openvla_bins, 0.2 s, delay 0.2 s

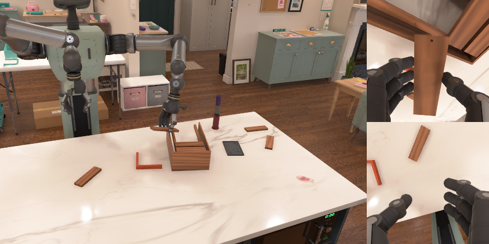R -487 -59 1461, -5 89 46, -99 1 -14, 50, tips 0 -34 145, 23 33 147, 0 33 147, -23 33 147. L -84 29 1644, -22 96 19, 52 28 -80, 39, tips 0 29 145, 23 -28 146, 0 -27 146, -23 -28 146. Base. Camera 1729, 5 -89 -46

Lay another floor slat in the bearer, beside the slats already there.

128 128 128 128 128 128 101 128 128 128 128 128 128 128 128 128 128 128 128 160 132 137 126 158 121 49 128 128 128 128 128 128 128 128 128 128 128 128 128 128 128
